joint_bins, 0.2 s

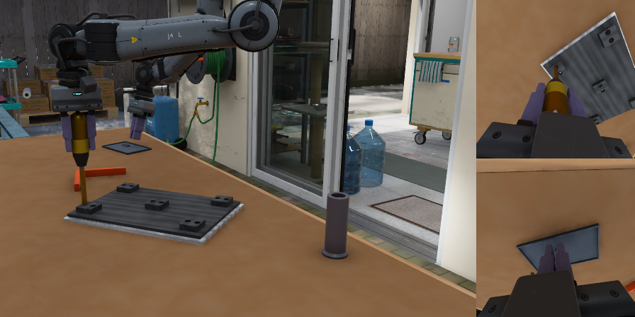R joints 1 -4 77 72 -39 -65 121, 229 -523 38, 27 10 -96, -32 95 1, 7. L joints 9 -2 -18 81 -26 -90 -45, 449 88 161, 0 1 -100, -100 -2 0, 35. Torso joints 648. Base. Camera 517 1144 400, -36 -90 -26, -93 37 1

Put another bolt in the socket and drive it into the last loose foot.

129 126 124 129 134 130 130 23 128 128 128 128 128 128 128 70 128 128 128 128
